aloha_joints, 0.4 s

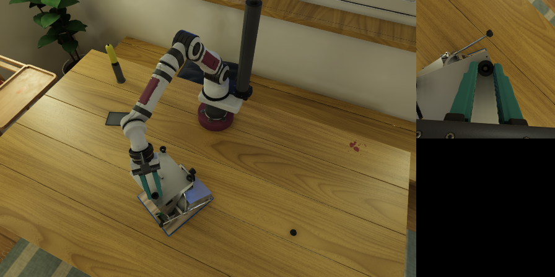R joints 8 31 84 11 57 102, 525 14 225, 34 30 -89, 64 -77 -2, 23. Camera 768 315 1054, -51 -23 -83, -41 91 -1
[0.133, 0.534, 1.475, 0.196, 1.003, 1.788, 0.28]

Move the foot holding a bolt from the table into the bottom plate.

[0.125, 0.551, 1.454, 0.190, 1.007, 1.794, 0.00]
